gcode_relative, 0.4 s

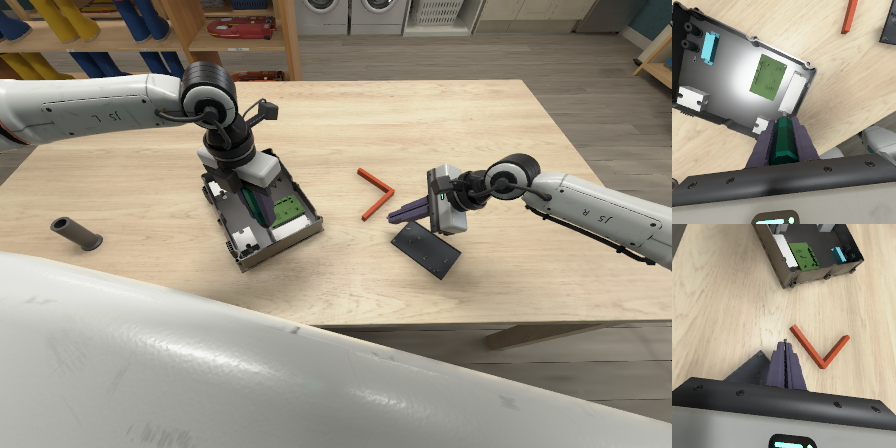R 503 -38 67, 13 55 -82, 94 20 28, 2. L 396 241 132, 0 -1 -100, -21 -98 1, 29. Base. Camera 137 17 570, 53 13 -84, 24 -97 0

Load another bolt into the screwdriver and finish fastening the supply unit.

T1 G91 G1 X23.6 Y41.4 Z10.9 A13.8 B3.4 C-6.3 S0.0
T2 G91 G1 X0.0 Y0.0 Z0.0 A0.0 B0.0 C0.0 S0.1
